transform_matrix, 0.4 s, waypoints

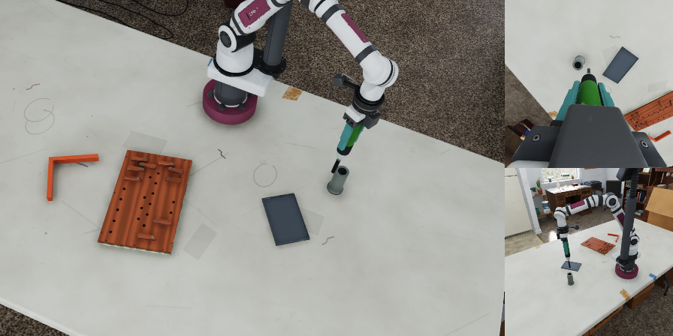R 191 383 254, 0 -2 -100, 88 -47 1, 34. Camera 1062 356 1255, -56 -13 -82, -37 92 11
matrix: 0.471 0.882 -0.001 0.191 0.882 -0.471 -0.023 0.383 -0.021 0.010 -1.000 0.254; gripper: 0.034

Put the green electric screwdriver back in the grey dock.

matrix: 0.365 0.931 0.003 0.158 0.931 -0.365 0.004 0.402 0.005 0.002 -1.000 0.248; gripper: 0.000
